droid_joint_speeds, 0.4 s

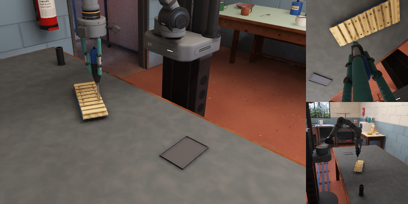R joints -50 64 24 102 -17 63 -26, 509 35 178, 0 0 -100, -9 -100 0, 34. Torso joints 716. Base. Camera 1081 915 612, -62 -61 -49, -71 71 1

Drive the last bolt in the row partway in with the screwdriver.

[-0.01, 0.01, 0.02, 0.01, 0.01, -0.04, 0.02, 0.84, 0.000, 0.000, 0.000, 0.000]
